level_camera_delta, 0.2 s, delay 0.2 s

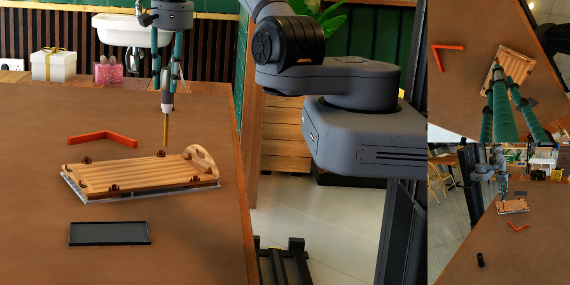R -92 323 1596, -2 100 3, 100 2 5, 37. Base. Camera 528, 2 28 96, 100 -6 0

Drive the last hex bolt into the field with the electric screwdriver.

R499508499500500500483 B500500500
